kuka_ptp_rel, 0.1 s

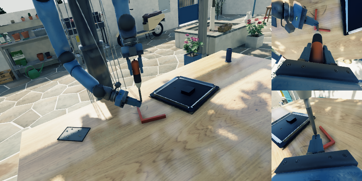R joints -17 -4 73 79 -31 88, 493 31 837, 58 71 -40, 77 -63 1, 2. L joints -22 12 112 -1 -107 0, 510 41 1028, 28 -10 -95, 38 93 2, 39. Torso joints 776. Base. Camera 1183 -272 1342, -80 35 -49, 47 87 -16

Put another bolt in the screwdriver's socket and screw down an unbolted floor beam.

R: PTP_REL {A1 0.06, A2 0.09, A3 -0.32, A4 0.83, A5 0.00, A6 -0.88}
R: GRIP(4.3)
L: PTP_REL {A1 -0.04, A2 -0.08, A3 -0.16, A4 -0.01, A5 0.23, A6 0.04}
L: GRIP(29.4)
